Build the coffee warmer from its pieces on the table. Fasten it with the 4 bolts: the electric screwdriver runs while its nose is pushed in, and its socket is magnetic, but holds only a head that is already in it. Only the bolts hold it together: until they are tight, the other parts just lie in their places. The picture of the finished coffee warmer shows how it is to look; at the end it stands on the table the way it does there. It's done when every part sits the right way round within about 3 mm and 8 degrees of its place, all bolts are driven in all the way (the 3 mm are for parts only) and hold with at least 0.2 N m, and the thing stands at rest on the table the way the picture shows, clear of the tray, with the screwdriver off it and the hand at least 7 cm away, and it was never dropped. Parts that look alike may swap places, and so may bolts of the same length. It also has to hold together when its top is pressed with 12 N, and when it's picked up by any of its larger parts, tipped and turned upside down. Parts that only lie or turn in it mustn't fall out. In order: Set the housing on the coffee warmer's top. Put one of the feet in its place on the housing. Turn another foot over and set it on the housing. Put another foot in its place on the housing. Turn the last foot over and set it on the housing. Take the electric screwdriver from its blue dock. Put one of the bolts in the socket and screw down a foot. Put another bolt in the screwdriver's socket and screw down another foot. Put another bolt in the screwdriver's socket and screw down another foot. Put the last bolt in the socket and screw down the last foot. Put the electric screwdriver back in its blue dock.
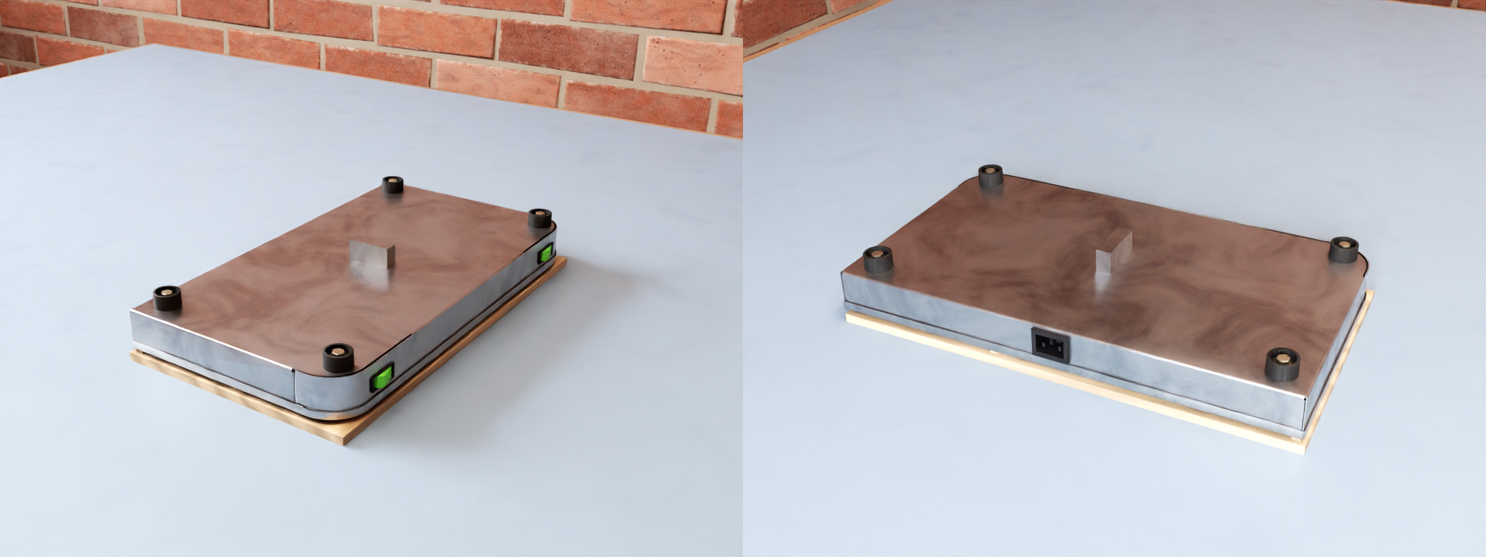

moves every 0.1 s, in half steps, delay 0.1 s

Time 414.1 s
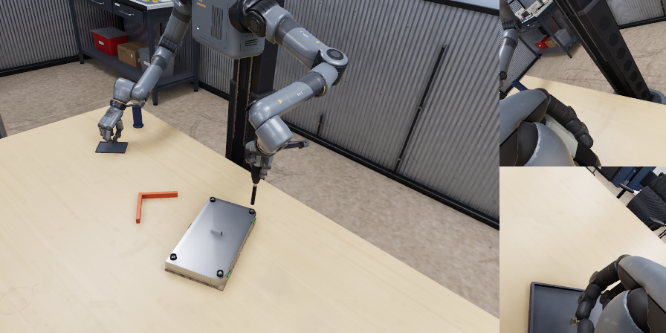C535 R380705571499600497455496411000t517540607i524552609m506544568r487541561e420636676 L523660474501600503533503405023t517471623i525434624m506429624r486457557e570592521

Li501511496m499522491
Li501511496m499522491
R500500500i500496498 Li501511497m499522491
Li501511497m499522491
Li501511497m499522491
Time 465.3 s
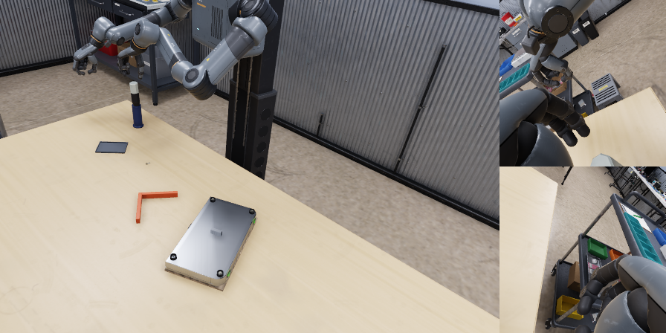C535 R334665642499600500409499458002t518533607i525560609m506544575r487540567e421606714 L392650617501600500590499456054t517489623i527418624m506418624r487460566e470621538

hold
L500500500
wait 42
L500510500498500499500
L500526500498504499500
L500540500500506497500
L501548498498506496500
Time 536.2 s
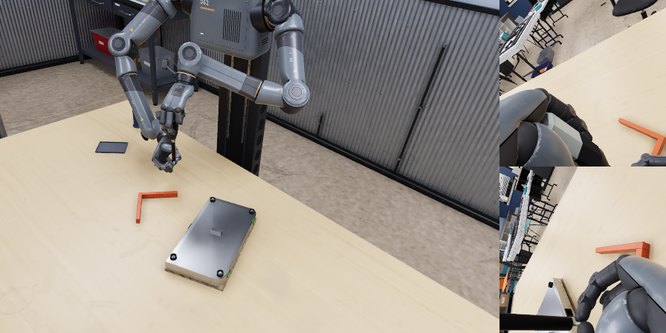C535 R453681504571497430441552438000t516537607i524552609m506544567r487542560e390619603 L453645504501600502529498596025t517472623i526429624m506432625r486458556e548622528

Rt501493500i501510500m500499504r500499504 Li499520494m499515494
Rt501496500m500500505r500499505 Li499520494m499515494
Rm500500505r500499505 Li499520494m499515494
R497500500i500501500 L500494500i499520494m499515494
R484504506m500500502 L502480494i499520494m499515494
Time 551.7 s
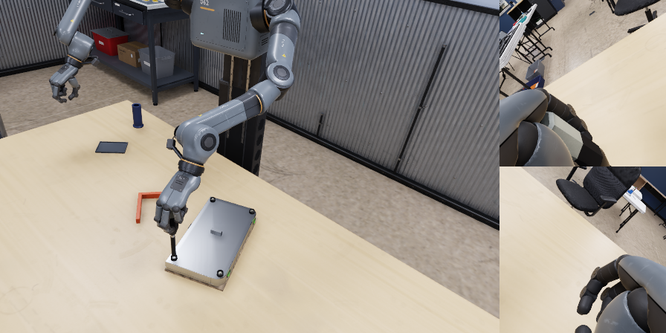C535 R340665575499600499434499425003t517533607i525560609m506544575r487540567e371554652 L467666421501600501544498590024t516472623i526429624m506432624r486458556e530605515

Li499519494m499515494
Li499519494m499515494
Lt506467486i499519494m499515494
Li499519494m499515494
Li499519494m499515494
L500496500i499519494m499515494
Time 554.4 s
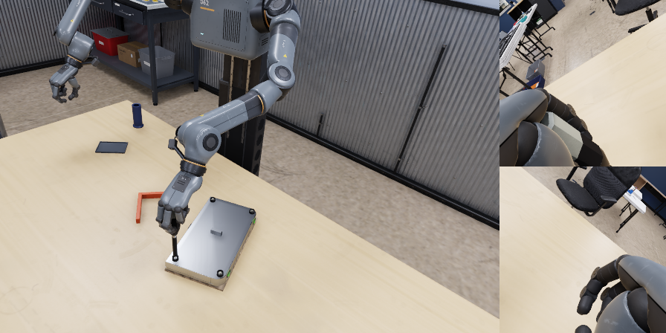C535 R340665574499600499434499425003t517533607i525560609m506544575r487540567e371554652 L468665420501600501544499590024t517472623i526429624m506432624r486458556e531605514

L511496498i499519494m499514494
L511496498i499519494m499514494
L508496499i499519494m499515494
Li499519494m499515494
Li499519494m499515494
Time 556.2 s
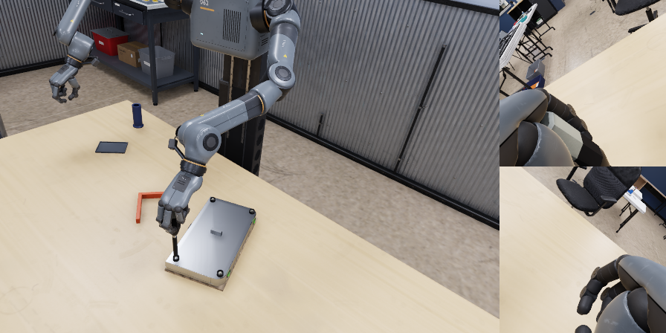C535 R340665574499600499434499425003t517533607i525560609m506544575r487540567e371554652 L468665420501600501544498590024t516472623i526429624m506432624r486458556e531605515

L499496502i499519494m499515494
Li499519494m499515494
Li499519494m499515494
Li499519494m499515494
Li499519494m499515494
Li499519494m499515494
Lt506467486i499519494m499515494
Li499519494m499515494
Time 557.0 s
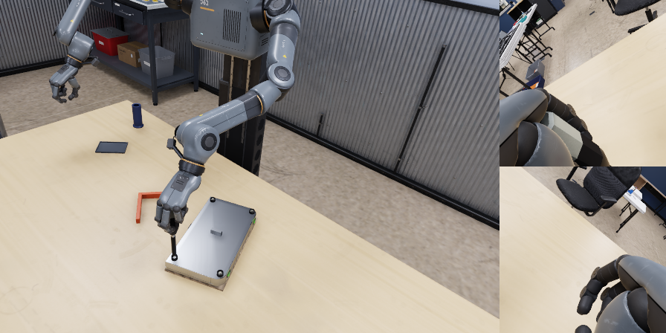C535 R340665574499600499434499425003t517533607i525560609m506544575r487540567e371554652 L467665421501600501544498590024t516472623i526429624m506432624r486458556e531605515

Li499519494m499515494
Li499519494m499515494
L499496502i499519494m499515494
L497496500i499519494m499515494
Li499519494m499515494
Li499519494m499515494
L500500500i499519494m499515494
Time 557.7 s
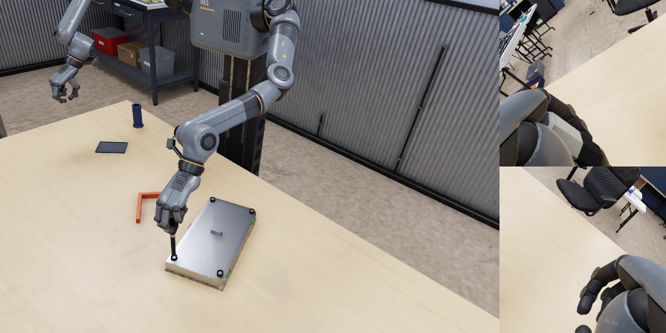C535 R340665574499600499434499425003t517533607i525560609m506544575r487540567e371554652 L467665421501600501544498590024t517472623i526429624m506432624r486458556e530605515

L500502500i499519494m499515494
L500504500i499519494m499515494
L502504501i499519494m499515494
L500504503i499519494m499515494
L500504503i499519494m499515494
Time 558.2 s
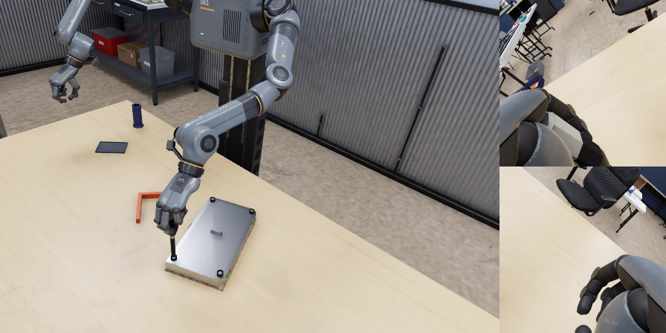C535 R340665574499600499434499425003t517533607i525560609m506544575r487540567e371554652 L467667421501600501544498590024t517472623i526429624m506432624r486458556e529605515

L502504501i499519494m499515494
L502496501i499519494m499515494
L500496500i499519494m499515494
Li499519494m499515494
Lt505467486i499519494m499514494
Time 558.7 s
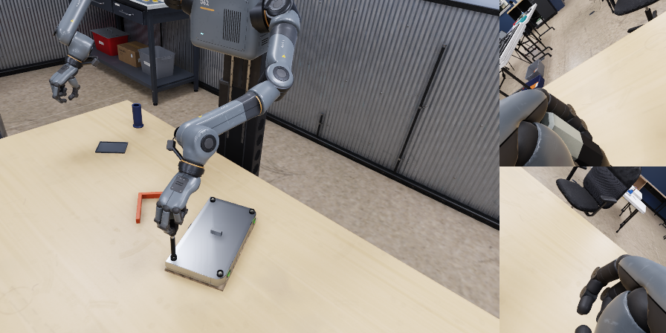C535 R340665574499600499434499425003t517533607i525560609m506544575r487540567e371554652 L467667421501600501544499590024t517472623i526429624m506432624r486458556e530605515

Li499519494m499514494
Li499519494m499515494
L500498500i499519494m499515494
L500500500i499519494m499515494
L500502500i499519494m499515494
L502504501i499519494m499515494
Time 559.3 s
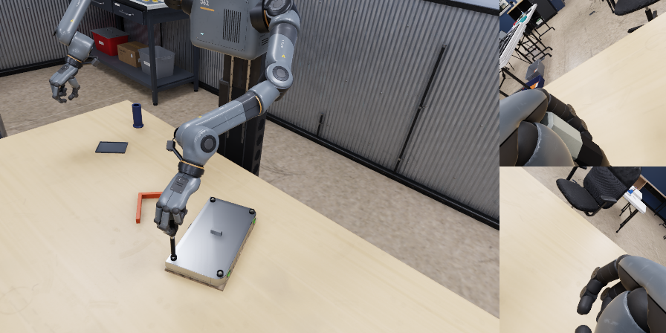C535 R340665574499600499434499425003t517533607i525560609m506544575r487540567e371554652 L467667421501600501544499590024t517472623i526429624m506432624r486458556e529605515

L500508503i499519494m499515494
L502510501i499519494m499515494
L500510500i499519494m499515494
L500510500i499519494m499515494
Li499519494m499515494
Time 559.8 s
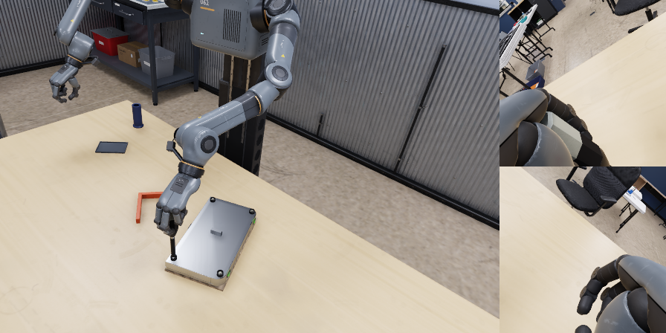C535 R340665575499600499434499425003t517533607i525560609m506544575r487540567e371554652 L467667421501600501544499590024t516471623i526430624m506432624r486458556e529605515

L502510501i499519494m499515494
Li499519494m499515494
Li499519494m499515494
Li499519494m499515494
L502510501i499519494m499515494
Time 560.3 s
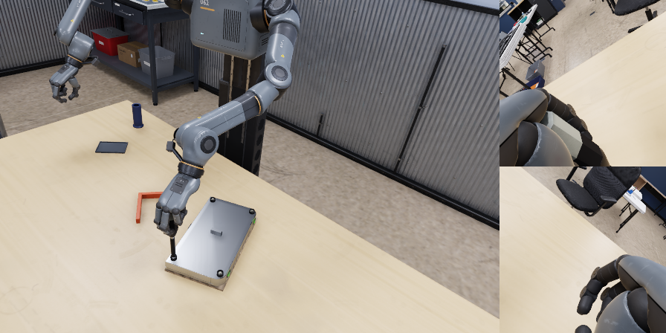C535 R340665575499600499434499425003t517533607i525560609m506544575r487540567e371554652 L467667421501600501544499590024t516471623i526430624m506432624r486458556e529605515

Lt506467486i499519494m499515494
L503510500i499519494m499515494
L503510500i499519494m499515494
Li499519494m499514494
L502510501i499519494m499514494
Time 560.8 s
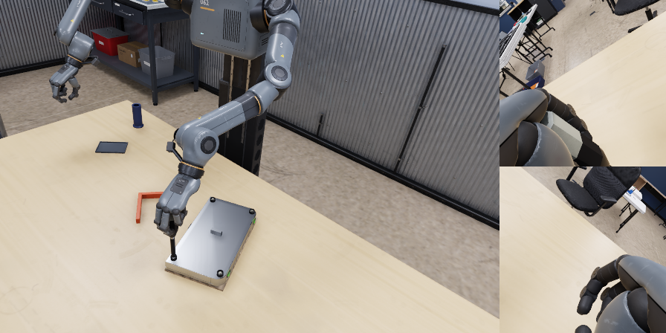C535 R340665575499600499434499425003t517533607i525560609m506544575r487540567e371554652 L467668421501600501544499590024t517471623i526429624m506432624r486458556e528605515

Li499519494m499514494
Li499519494m499514494
L503510500i499519494m499514494
Li499519494m499514494
Li499519494m499514494
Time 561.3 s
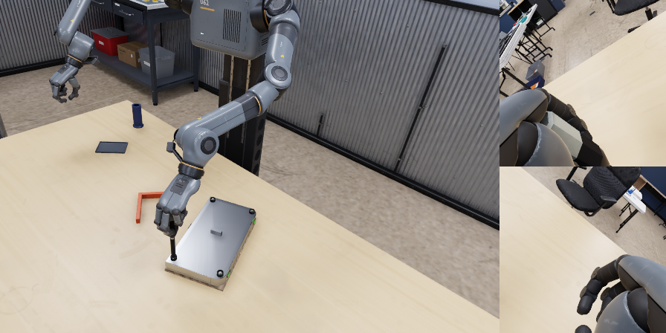C535 R340665575499600499434499425003t517533607i525560609m506544575r487540567e371554652 L467668421501600501544499590024t517471623i526429624m506432624r486458556e528605515

L500510500i499519494m499514494
Li499519494m499514494
Li499519494m499514494
L503510500i499519494m499514494
Li499519494m499514494
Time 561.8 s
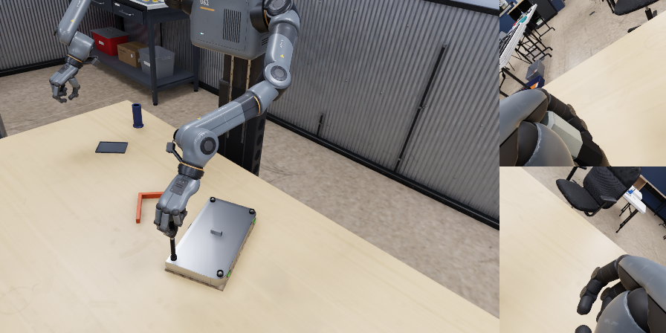C535 R340665575499600499434499425003t517533607i525560609m506544575r487540567e371554652 L467668421501600501544499590024t517471623i526429624m506432624r486458556e528605515

Li500519494m499514494
Li500519494m499514494
Li500519494m499514494
L502510501i500519494m499514494
Li500519494m499514494
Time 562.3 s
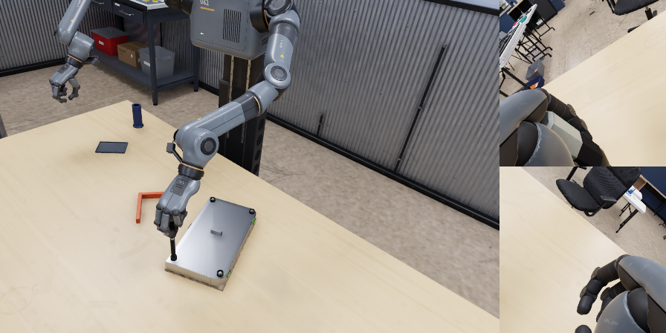C535 R340665575499600499434499425003t517533607i525560609m506544575r487540567e371554652 L467668421501600501544499590024t517471623i526429624m506432624r486458556e528605515

Li500519494m499514494
L503510500i500519494m499514494
Li500519494m499514494
Li500519494m499514494
L500510500i499519494m499514495
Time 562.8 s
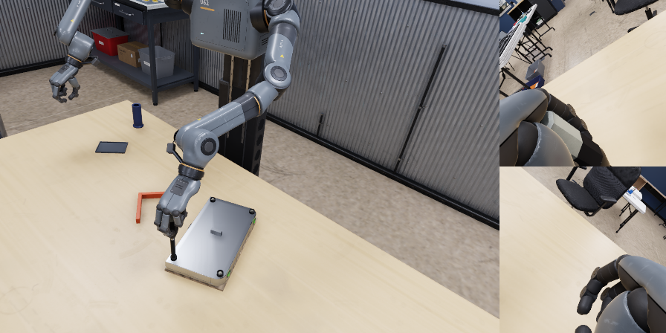C535 R340665575499600499434499425003t517533607i525560609m506544575r487540567e371554652 L467669421501600501544499590024t518471623i526429624m506433624r486458556e528605515

Lt502467486i499520494m499513495
Lt497467486i499521494m499511496
Lt493467486i499521494m499510496
Lt498467486i499521494m499513495
Lt503468487i499520494m499515494
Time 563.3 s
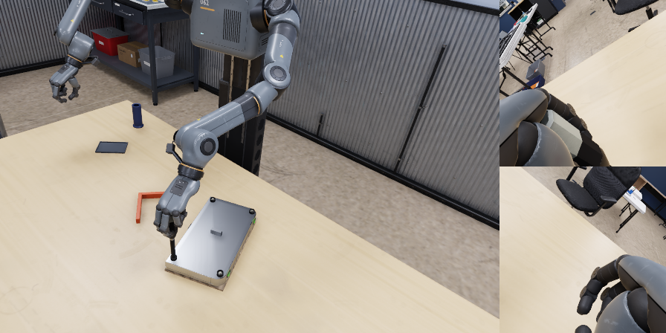C535 R340665575499600499434499425003t517533607i525560609m506544575r487540567e371554652 L466669421501600501544499590024t515470622i526429624m506431625r486458556e528605515

L504508501t506469487i499520494m499516494
L504502501t507469487i499520494m499516494
L504498501i499520494m499516494
L503494500i499520494m499516494
L502490501i499520494m499516494
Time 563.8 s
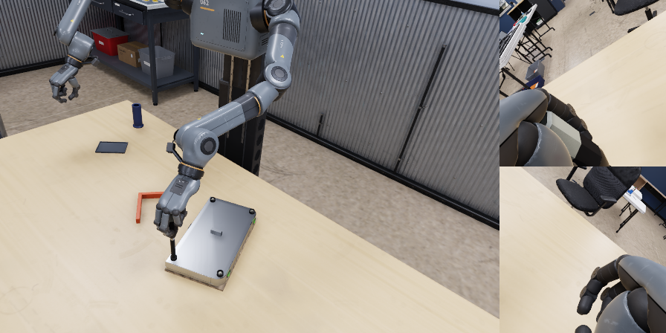C535 R340665575499600499434499425003t517533607i525560609m506544575r487540567e371554652 L467668421501600501544499590024t515471623i526429624m506431625r486458556e528605515

L500486500i499520494m499516494
L500480500t507468487i499520494m499516494
L499470502i499520494m499516494
L500468503i499520494m499516494
L502468501i499520494m499515494
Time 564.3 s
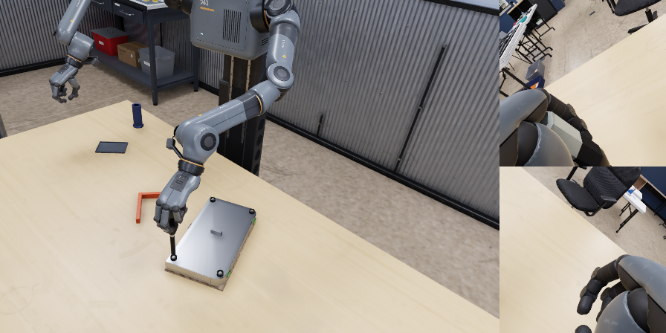C535 R340665574499600499434499425003t517533607i525560609m506544575r487540567e371554652 L467664421501600501544499590024t516471623i526429624m506432625r486458556e530605515

L503474500i499520494m499515494
L500484500i499520494m499515494
Li499520494m499515494
Li499520494m499515494
Li499520494m499515494
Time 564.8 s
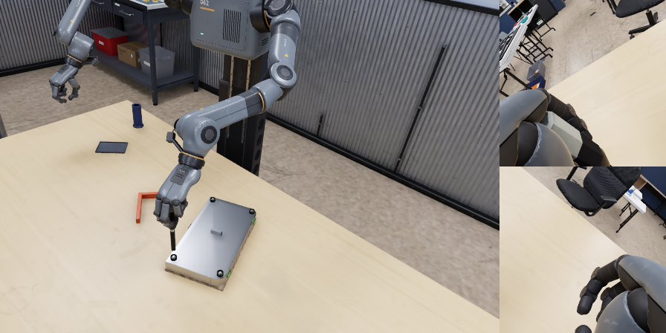C535 R340665574499600499434499425003t517533607i525560609m506544575r487540567e371554652 L467660421501600501544498590024t517471623i526429624m506432625r486458556e532604514

Li499520494m499515494
Li499520494m499515494
Li499520494m499515494
Li499520494m499515494
Li499520494m499515494
Li499520494m499515494
Li499520494m499515494
Li499520494m499515494
Li499520494m499515494
Li499520494m499515494
Li499520494m499515494
Li499520494m499515494
Li499520494m499515494
Li499520494m499515494
Li499520494m499515494
Li499520494m499515494
Li499520494m499515494
Li499520494m499515494
Li499520494m499515494
Li499520494m499515494
Li499520494m499515494
Li499520494m499515494
Li499520494m499515494
Li499520494m499515494
Li499520494m499515494
Li499520494m499515494
Li499520494m499515494
Li499520494m499515494
Li499520494m499515494
Li499520494m499515494
Li499520494m499515494
Li499520494m499515494
Li499520494m499515494
Li499520494m499515494
Li499520494m499515494
Li499520494m499515494
Li499520494m499515494
Li499520494m499515494
Li499520494m499515494
Li499520494m499515494
Li499520494m499515494
Li499520494m499515494
Li499520494m499515494
Li499520494m499515494
Li499520494m499515494
Li499520494m499515494
Li499520494m499515494
Li499520494m499515494
Li499520494m499515494
L499494502i499520494m499515494
L500482500i499520494m499515494
L502468501i500520494m499515494
L502464501i500520494m499515493
L500470503i500520494m499515493
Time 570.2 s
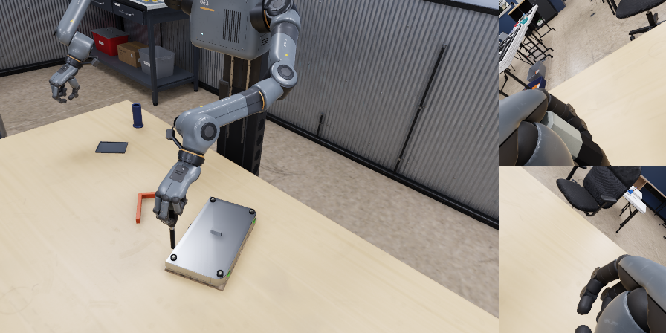C535 R340665574500600499434499425003t517533607i525560609m506544575r487540567e371554652 L467658421501600501544499590024t517471623i526429624m506432625r486458556e533603514

L499480502i500520494m499515494
Li500520494m499515494
Li500520494m499515494
Li500520494m499515494
Li500520494m499515494
Li500520494m499515494 B500500498
R496500512500502500500 L488496504500502500500i500520494m499515494 B500500488
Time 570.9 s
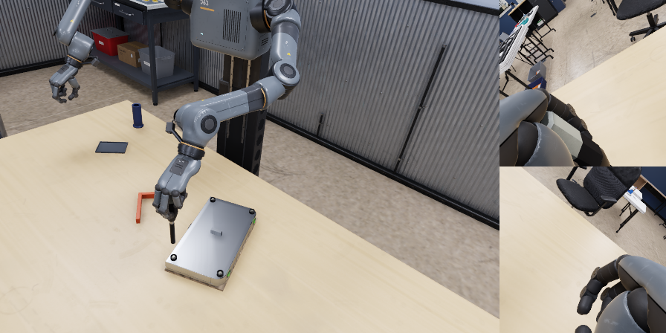C535 R340665574499600499434499425003t517533607i525560609m506544575r487540567e371554652 L467654421501600501544498590024t517471623i526429624m506432624r486458556e534602513

R491500533500506500500 L460496508500506500500i500520494m499515494 B500500472
R484500562500510500500 L422496516500512500500i500519494m499515494 B500500453
R478502580498514499500 L401494526500514500500i500519494m499515494 B500500440
R483502581498514499500 L405492534498514499500i500520494m499515494 B500500432
R494500561500510500500 L429494531498510499500i500520494m499515494 B500500429
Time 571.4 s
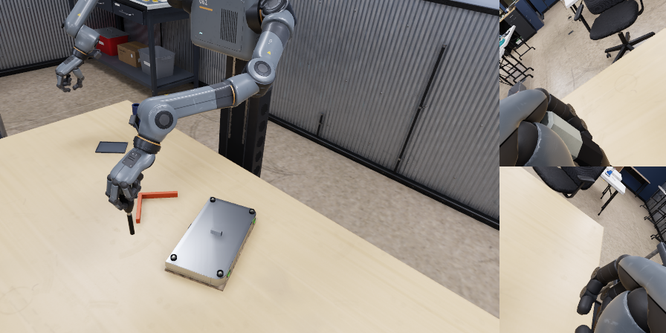C535 R335665597499600499424499435003t517533607i525560609m506544575r487540567e379552672 L438654427501600502557498582024t517471623i526429624m506432624r486458556e510600511

R504498537 L462496520499506502500i500519494m499515494 B500500430
R506496509500502500500 L492498504499502502500i500519494m499515494 B500500435
R504496488500500500500 L516498491500498500500i500519494m499515494 B500500444
R499498467500496500500 L533498477500494500500i500519494m499515494 B500500457
R493500451500490500500 L551498462500492500500i500519494m499515494 B500500471
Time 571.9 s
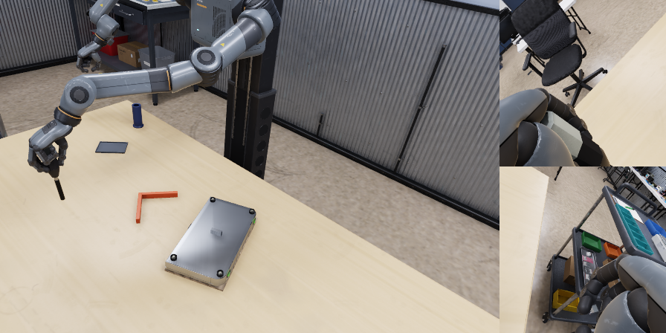C535 R335665650499600499407499462003t517533607i525560609m506544575r487540567e398550702 L380653456502600501580498560024t517471623i526429624m506432624r486458556e475598515

R488498433502488501500 L569498451500488500500i500519494m499515494e562512463 B500500487
R490498424502488501500 L577500446502486501500i500519495m499515494
R494496432500488500500 L569500451502488501500i500519495m499515494
R495498458500492500500 L546498469i500519494m499515494
R497500483 L521496491500498500500t505468487i500520494m499515494
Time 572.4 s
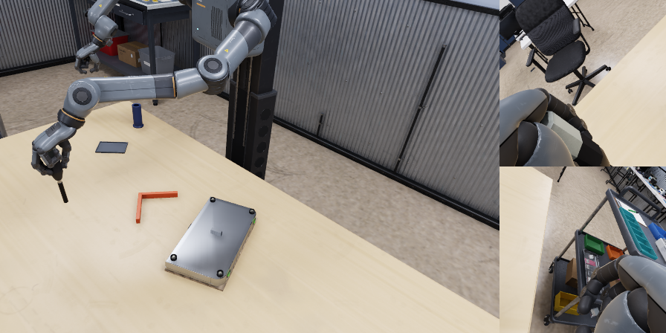C535 R334665644499600499409499460003t517533607i525560609m506544575r487540567e395554702 L385654452502600501578498563024t517471623i526429624m506432624r486458556e484602508

L503494502i500520494m499515494
Li500519494m499515494
Li500519494m499515494
Li500519494m499515494
Li500519495m499515494
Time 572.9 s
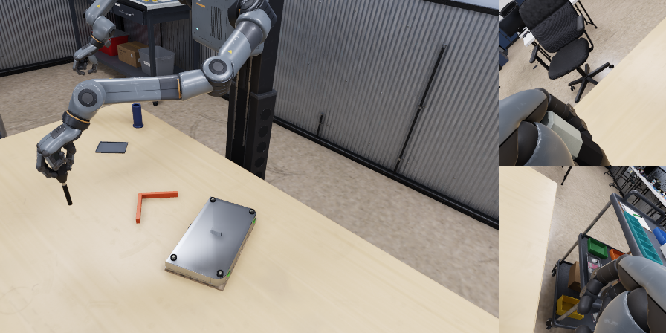C535 R333665642499600499409499458003t517533607i525560609m506544575r487540567e394554701 L387653451502600501577498564024t517471623i526429624m506432624r486458556e486602507

Li500519495m499515494
Li500519494m499515494
L500488510500502500500i500520494m499515494
L501476523500508500500i500520494m499515494
L502464543500514500500i500519494m499515494
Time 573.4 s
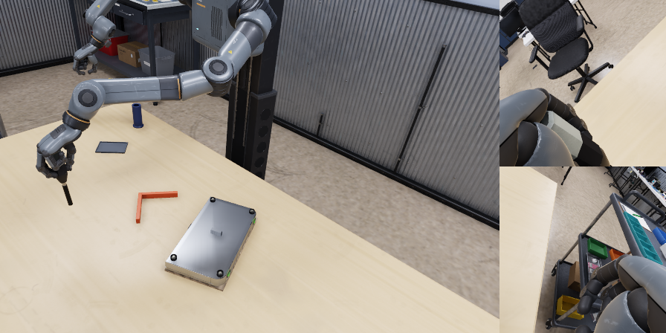C535 R334665642499600499409499458003t517533607i525560609m506544575r487540567e394554701 L387653450502600501577498564024t517471623i526429624m506432624r486458556e486602507

L502456567500520500500i500519494m499515494
L504460586500524500500i500519494m499515494
L503474597500524500500i500519494m499515494
L502488602500524500500i500519494m499515494
L504496603500524500500i500519494m499515494
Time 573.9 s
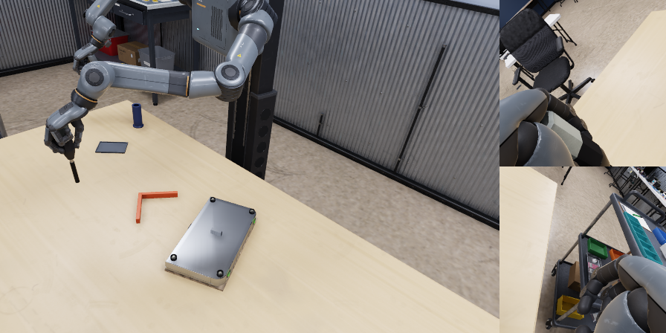C535 R334665642499600499409499458003t517533607i525560609m506544575r487540567e394554701 L388644469502600500587499548024t517471623i526429624m506432624r486458556e495604505

L504498603502524501500i500519495m499515494
L504498603502524501500i500519495m499515494
L504498606500524500500i500519494m499515494e513510502
L504500606501524498500t504468487i500520494m499515494
L503498604501524498500i500520494m499515494
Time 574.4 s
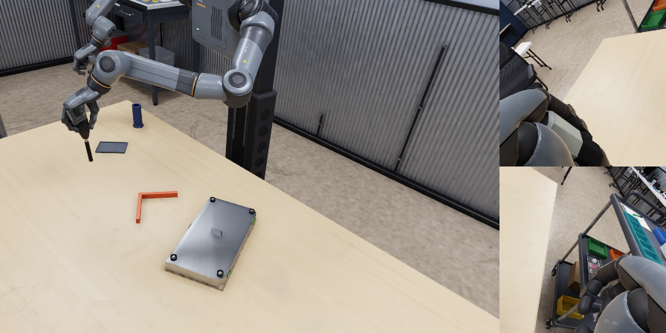C535 R334665642499600499409499458003t517533607i525560609m506544575r487540567e394554701 L389644496501600499596500528024t517471623i526429624m506432624r486458556e501609506

L503498604502526501500i500519494m499515494
L504496603502524501500t506468487i500519494m499515494
L505498601500524500500i500519495m499515494
L505496601500524500500i500519495m499515494
L504496603500524500500i500519495m499515494
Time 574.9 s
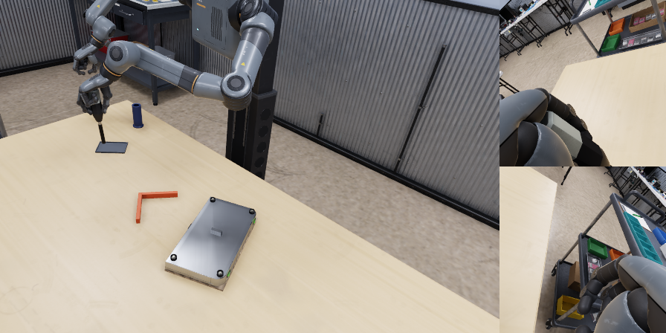C535 R334665642499600499409499458003t517533607i525560609m506544575r487540567e394554701 L389644524500600499600500506024t516471623i526429624m506432625r486458556e501613508

L502496602500524500500i500519494m499515494
L504496603502524501500i500519494m499515494
L505498601502524501500i500519494m499515494
L505498601500524500500i500519494m499515494
L504496603500524500500i500519494m499515494
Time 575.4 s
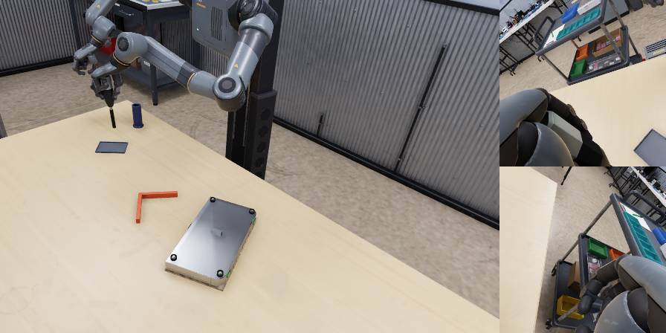C535 R334665642499600499409499458003t517533607i525560609m506544575r487540567e394554701 L390644551500600499599500484024t516471623i526429624m506433624r486458556e495616513

L502496602500524500500i500519494m499515494
L502496602502524501500i500519494m499515494
L503498600502524501500i500519494m499515494
L505498601500524500500i500519494m499515494
L505498601500524500500i500519494m499515494
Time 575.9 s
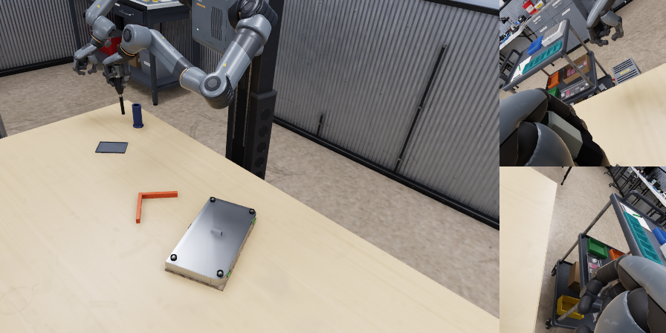C535 R334665642499600499409499458003t517533607i525560609m506544575r487540567e394554701 L391644576499600499593500464024t516471623i526429624m506433624r486458556e485618519

L505498601502522501500i500519494m499515494
L503498600502522501500i500519494m499515494
L503496597500524500500i500519494m499515494
L503498590500522500500i500519494m499515494
L503504568500518503500i500519494m499515494
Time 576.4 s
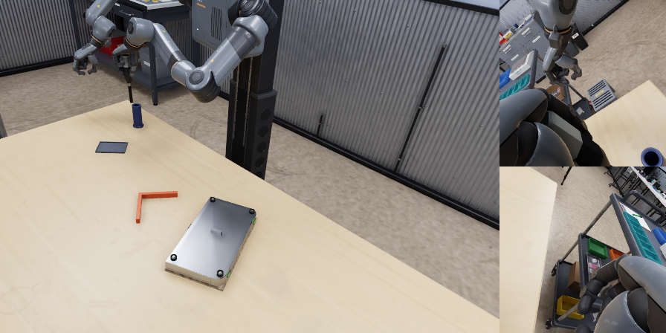C535 R334665642499600499409499458003t517533607i525560609m506544575r487540567e394554701 L391644606499600498582500443024t516471623i526429624m506433624r486458556e473618530

L504514539500514503500i500519494m499515494
L502516514502508501500i500519494m499515494
L500508503i500519494m499515494
Li500519494m499515494
Li500519494m499515494
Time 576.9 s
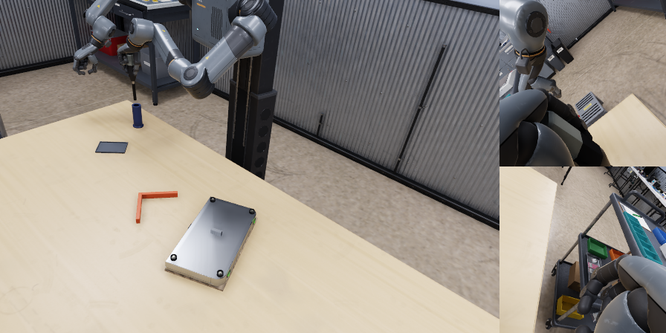C535 R334665642499600499409499458003t517533607i525560609m506544575r487540567e394554701 L392647616498600499575501434024t516471623i526429624m506433624r486458556e469618534

L502496501i500519494m499515494
Li500519494m499515494
Li500519494m499515494
Li500519494m499515494
Li500519494m499515494
Li500519494m499515494
Li500519494m499515494
Li500519494m499515494
Li500519494m499515494
Li500519494m499515494
Li500519494m499515494
Li500519494m499515494
Li500519494m499515494
Li500519494m499515494
L501506498i500519494m499515494
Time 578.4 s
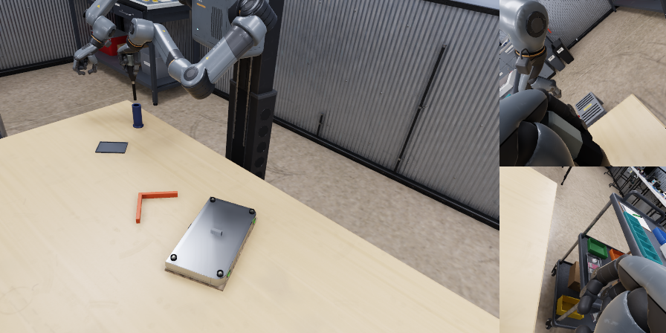C535 R334665642499600499409499458003t517533607i525560609m506544575r487540567e394554701 L392647616498600499575501434024t516471623i526429624m506433624r486458556e469618534

L503522500502500501500i500519494m499515494
L503536500503500500500i500519494m499515494
L503546500503500500500i500519494m499515494
L501554498i500519494m499515494e516512499
L501560498i500519494m499515494
